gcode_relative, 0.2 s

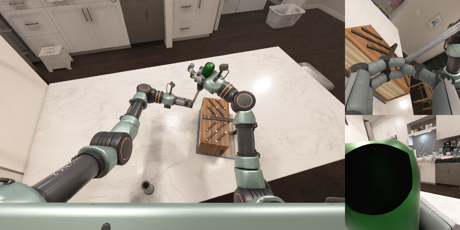R 609 -72 407, 68 72 12, 73 -67 -10, 0, tips 0 5 137, 12 -31 60, -12 -32 62. L 559 -97 226, -15 -98 -16, -68 -2 74, 0, tips 0 5 128, 12 -5 130, -12 -4 130. Base. Head 0 56. Camera 126 -1 785, 56 0 -83, 0 -100 0

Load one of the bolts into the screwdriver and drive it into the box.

T1 M100 (index) 0.0 2.0 1.0
T2 G91 G1 X-0.9 Y0.4 Z0.5
